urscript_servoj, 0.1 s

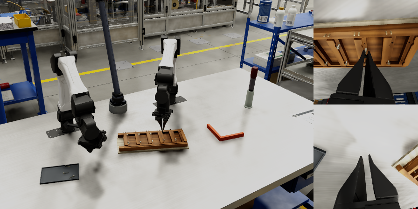R joints -2 10 112 59 73 -36, 323 -283 42, -1 29 -96, -56 79 25, 11. L joints 39 18 96 50 91 0, 349 66 62, 21 -16 -96, 62 78 1, 6. Camera 1417 -640 873, -75 47 -48, 52 85 2
servoj([-0.0326, 0.1681, 1.9630, 1.0344, 1.2741, -0.6280]) # right
rq_move(216) # right
servoj([0.6838, 0.3152, 1.6837, 0.8750, 1.5814, 0.0062]) # left
rq_move(235) # left

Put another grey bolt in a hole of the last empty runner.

servoj([-0.0773, 0.2106, 1.9075, 1.0368, 1.3741, -0.9124]) # right
servoj([0.6838, 0.3153, 1.6857, 0.8745, 1.5814, 0.0064]) # left
rq_move(246) # left
